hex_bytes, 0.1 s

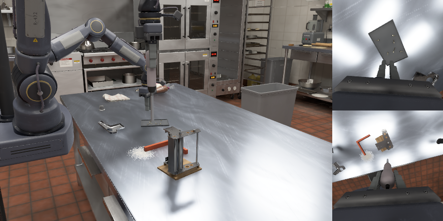R -48 129 923, 0 100 -1, 28 -1 -96, 35. L -97 449 1493, 0 100 0, -44 0 -90, 10. Base. Camera 529, 0 30 96, 100 0 0

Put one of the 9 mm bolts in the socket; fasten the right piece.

800800800800800800FFF7FB800801800800800D0F800800800
